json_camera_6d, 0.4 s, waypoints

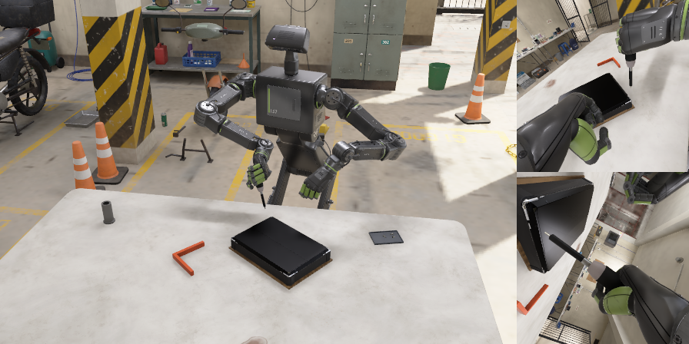R -51 45 1891, -74 50 -44, 63 29 -72, 0, tips 35 62 103, 20 36 69, 5 34 70, -9 31 65, -22 31 60. L 191 94 1932, -19 74 64, 75 -32 58, 2, tips 17 -34 106, 18 -60 108, 6 -44 74, -10 -40 66, -21 -39 59. Base. Camera 1147, -1 -88 -47
{"right": {"position": [-0.051, 0.045, 1.891], "rotation": [0.235, 0.814, 0.531, 0.630, 0.289, -0.721], "gripper": 0.000, "thumb": [0.035, 0.062, 0.103], "index": [0.020, 0.036, 0.069], "middle": [0.005, 0.034, 0.070], "ring": [-0.009, 0.031, 0.065], "little": [-0.022, 0.031, 0.060]}, "left": {"position": [0.191, 0.094, 1.932], "rotation": [-0.634, -0.592, 0.497, 0.750, -0.316, 0.581], "gripper": 0.002, "thumb": [0.017, -0.034, 0.106], "index": [0.018, -0.060, 0.108], "middle": [0.006, -0.044, 0.074], "ring": [-0.010, -0.040, 0.066], "little": [-0.021, -0.039, 0.059]}, "base": [0.000, 0.000, 0.000]}

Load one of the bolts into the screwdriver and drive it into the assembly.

{"right": {"position": [0.003, 0.048, 1.874], "rotation": [0.062, 0.814, 0.578, 0.731, 0.357, -0.581], "gripper": 0.000, "thumb": [0.035, 0.065, 0.102], "index": [0.019, 0.046, 0.060], "middle": [0.005, 0.046, 0.058], "ring": [-0.009, 0.042, 0.049], "little": [-0.021, 0.040, 0.050]}, "left": {"position": [0.274, 0.084, 1.933], "rotation": [-0.590, -0.471, 0.656, 0.805, -0.282, 0.521], "gripper": 0.003, "thumb": [0.017, -0.034, 0.106], "index": [0.018, -0.059, 0.108], "middle": [0.006, -0.044, 0.074], "ring": [-0.010, -0.040, 0.066], "little": [-0.021, -0.039, 0.059]}, "base": [0.000, 0.000, 0.000]}
